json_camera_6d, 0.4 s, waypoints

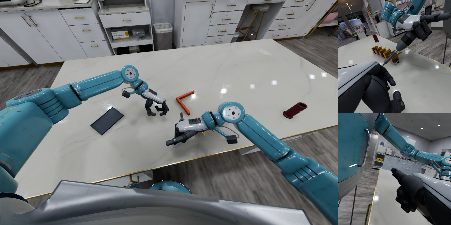R 29 125 429, -38 82 43, -92 -36 -13, 0, tips 65 96 79, 22 33 64, 5 30 63. L -56 16 554, 1 85 52, -100 5 -6, 7, tips 18 -31 107, 18 -63 108, 6 -43 74. Base. Camera 531, 0 -57 -82
{"right": {"position": [0.029, 0.125, 0.429], "rotation": [-0.051, 0.446, -0.893, -0.922, -0.364, -0.129], "gripper": 0.000, "thumb": [0.065, 0.096, 0.079], "index": [0.022, 0.033, 0.064], "middle": [0.005, 0.030, 0.063]}, "left": {"position": [-0.056, 0.016, 0.554], "rotation": [0.074, 0.517, -0.853, -0.997, 0.049, -0.056], "gripper": 0.007, "thumb": [0.018, -0.031, 0.107], "index": [0.018, -0.063, 0.108], "middle": [0.006, -0.043, 0.074]}, "base": [0.000, 0.000, 0.000]}

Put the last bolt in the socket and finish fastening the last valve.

{"right": {"position": [0.133, 0.028, 0.394], "rotation": [-0.059, 0.122, -0.991, -0.770, -0.637, -0.033], "gripper": 0.000, "thumb": [0.065, 0.096, 0.079], "index": [0.022, 0.036, 0.060], "middle": [0.005, 0.035, 0.057]}, "left": {"position": [-0.056, 0.016, 0.554], "rotation": [0.072, 0.515, -0.854, -0.997, 0.048, -0.055], "gripper": 0.007, "thumb": [0.017, -0.031, 0.107], "index": [0.018, -0.063, 0.108], "middle": [0.006, -0.043, 0.074]}, "base": [0.000, 0.000, 0.000]}
